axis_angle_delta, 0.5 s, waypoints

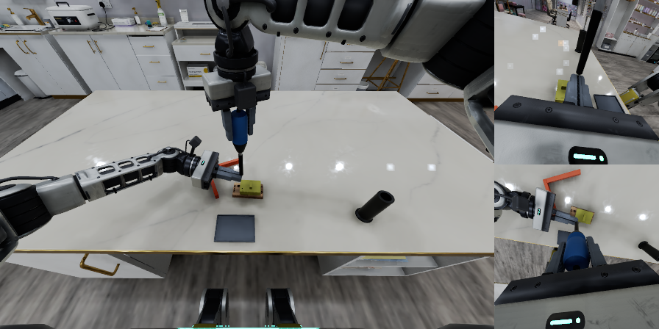R 419 17 1020, 0 0 -100, 41 -91 0, 37. L 422 27 853, -16 -97 -18, -99 16 0, 2. Base. Head 0 48. Camera 119 0 1243, 67 0 -74, 0 -100 0

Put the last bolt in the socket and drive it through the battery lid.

right position: 0.0 0.1 0.0; rotation: -0.01 -0.02 -1.00 6.0; gripper: 2.7
left position: 0.0 0.0 0.0; rotation: 0.99 -0.15 -0.04 0.5; gripper: 0.0
base: 0.0 0.0 0.0
head: 0.0 -0.1
